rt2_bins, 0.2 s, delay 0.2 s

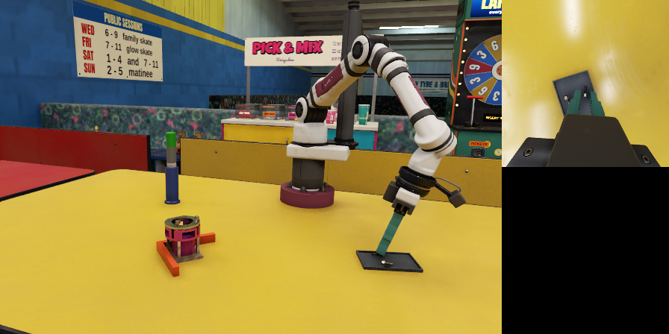R 362 228 27, -4 -30 -95, -99 14 0, 17. Camera 1145 196 340, -93 -31 -20, -32 95 2

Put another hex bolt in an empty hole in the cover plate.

0 128 128 125 128 128 128 201
